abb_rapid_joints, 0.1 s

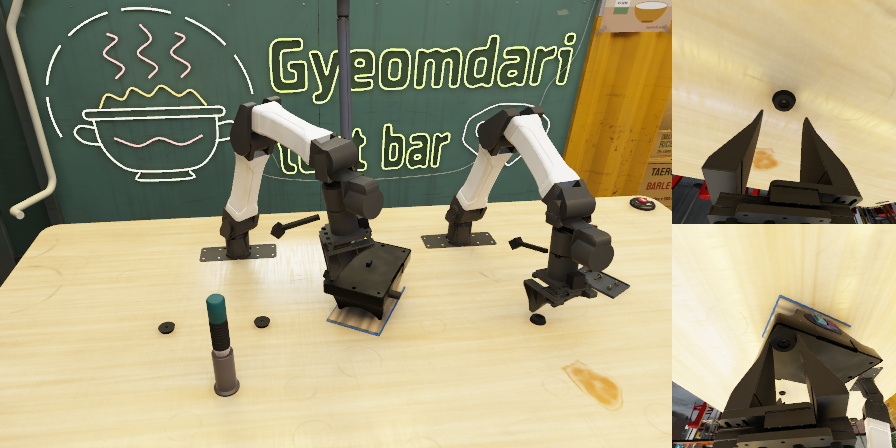R joints 38 20 78 76 82 -57, 356 -86 131, 0 17 -99, -100 -10 -2, 33. L joints -11 22 95 54 90 0, 410 370 44, 15 2 -99, -20 98 -1, 52. Camera 1266 -185 761, -86 10 -49, 12 99 1
T_ROB_R: MoveAbsJ [38.0,20.1,77.5,76.1,82.3,-57.2], vmax, fine, tool0;
T_ROB_R: g_MoveTo 32.9;
T_ROB_L: MoveAbsJ [-11.4,21.9,95.0,54.4,89.7,0.0], vmax, fine, tool0;
T_ROB_L: g_MoveTo 52.3;

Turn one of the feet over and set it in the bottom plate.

T_ROB_R: MoveAbsJ [38.0,20.3,77.5,76.1,82.3,-57.3], vmax, fine, tool0;
T_ROB_R: g_MoveTo 29.3;
